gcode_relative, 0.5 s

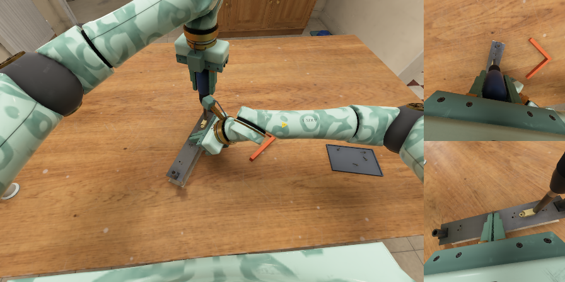R 475 20 64, 36 63 -69, 87 -49 0, 2. L 551 -17 193, 0 0 -100, -44 -90 0, 37. Base. Camera 171 -6 515, 54 -5 -84, -8 -100 0

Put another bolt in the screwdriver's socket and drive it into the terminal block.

T1 G91 G1 X1.1 Y-7.1 Z13.2 A1.2 B-0.6 C0.1 S0.0
T2 G91 G1 X-5.9 Y6.0 Z34.1 A-3.5 B1.9 C0.0 S26.7
